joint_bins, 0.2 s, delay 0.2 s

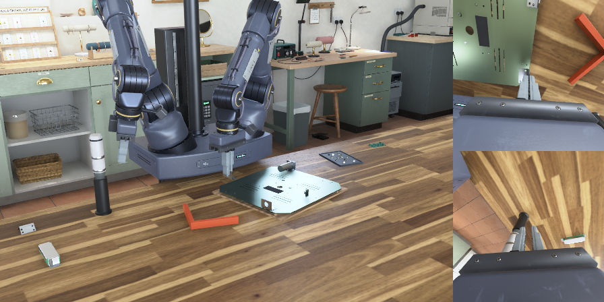R joints 2 7 -22 113 -30 66 -77, 293 -403 186, -24 -12 -96, 92 -35 -19, 12. L joints -44 50 2 102 -20 46 -103, 338 -93 95, -3 0 -100, 25 -97 0, 1. Torso joints 481. Base. Camera 1546 -836 614, -81 50 -31, 53 85 -2

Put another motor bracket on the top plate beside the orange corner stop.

138 129 120 119 138 125 133 29 125 134 123 130 129 119 126 0 128 128 128 128
